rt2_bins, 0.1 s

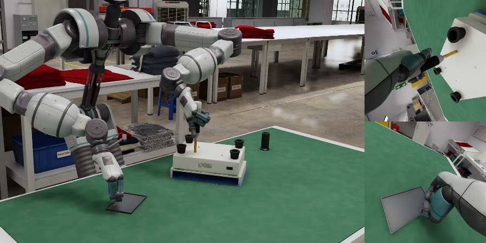R 635 -456 29, 6 6 -100, 89 -46 3, 0, tips 24 44 133, 27 73 136, 9 54 93. L 685 22 236, 60 65 -48, -61 75 25, 0, tips 84 -118 98, 31 -49 98, 7 -51 89. Base. Camera 1757 -1418 715, -63 73 -26, 75 66 3

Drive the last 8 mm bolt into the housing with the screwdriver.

0 129 128 128 128 128 142 254 128 128 128 128 128 128 128 128 128 128 128 130 128 128 128 255 128 128 128 128 128 128 128 128 128 128 128 128
